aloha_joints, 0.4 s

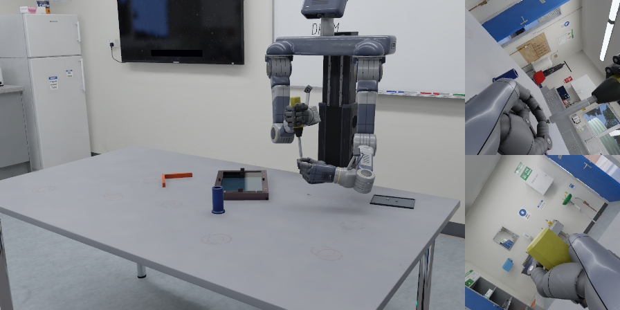R joints -41 25 -11 86 104 41 -18, 545 164 341, 63 76 15, 76 -65 7, 0, tips 36 64 102, 20 35 71, 6 34 71, -8 29 68, -21 28 66. L joints 20 22 1 53 100 -91 -9, 505 131 157, -23 -95 22, -97 24 -1, 0, tips 18 -39 106, 19 -51 108, 6 -45 63, -10 -43 56, -22 -42 51. Torso joints 586. Base. Camera 1998 937 602, -78 -58 -24, -59 81 -2
[0.357, 0.376, 0.024, 0.921, 1.750, -1.580, -0.150, 0.00, 0.018, -0.039, 0.106, 0.019, -0.051, 0.108, 0.006, -0.045, 0.063, -0.010, -0.043, 0.056, -0.022, -0.042, 0.051, -0.719, 0.440, -0.200, 1.493, 1.820, 0.709, -0.318, 0.00, 0.036, 0.064, 0.102, 0.020, 0.035, 0.071, 0.006, 0.034, 0.071, -0.008, 0.029, 0.068, -0.021, 0.028, 0.066, 0.586, 0.000, 0.000, 0.000]

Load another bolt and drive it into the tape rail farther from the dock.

[0.353, 0.370, 0.021, 0.935, 1.744, -1.570, -0.143, 0.00, 0.021, -0.056, 0.095, 0.022, -0.037, 0.097, 0.006, -0.045, 0.063, -0.010, -0.043, 0.056, -0.021, -0.042, 0.051, -0.720, 0.441, -0.199, 1.498, 1.834, 0.712, -0.337, 0.00, 0.033, 0.074, 0.096, 0.021, 0.045, 0.053, 0.005, 0.046, 0.057, -0.011, 0.042, 0.051, -0.022, 0.040, 0.045, 0.586, 0.000, 0.000, 0.000]
